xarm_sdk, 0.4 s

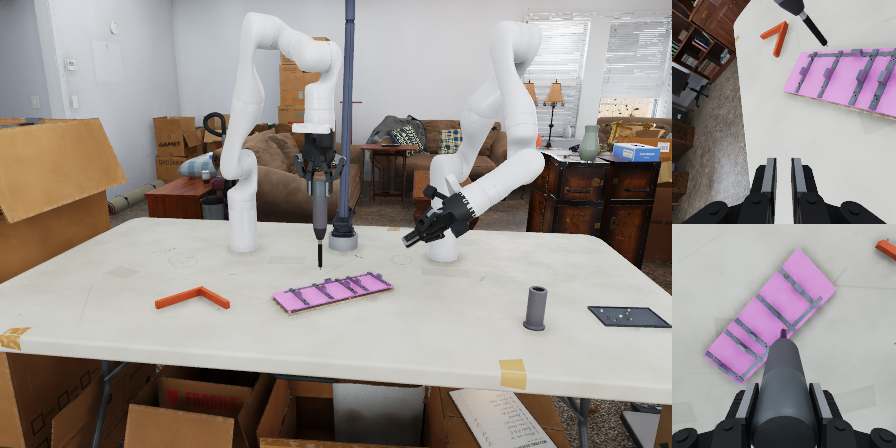R 389 -13 290, -1 -1 -100, -16 -99 1, 37. L 464 223 188, 22 -82 -53, -72 24 -65, 11. Camera 1583 190 542, -95 -13 -28, -13 99 0
right.set_servo_cartesian([389.2, -13.2, 290.0, 179.6, 0.4, -9.5])
right.set_gripper_position(369)
left.set_servo_cartesian([464.2, 222.6, 188.2, -129.1, -32.5, -141.6])
left.set_gripper_position(108)

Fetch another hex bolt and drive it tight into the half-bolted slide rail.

right.set_servo_cartesian([388.1, -21.8, 264.6, 179.7, 0.4, -14.5])
right.set_gripper_position(0)
left.set_servo_cartesian([473.8, 292.2, 189.3, -131.1, -11.9, -155.1])
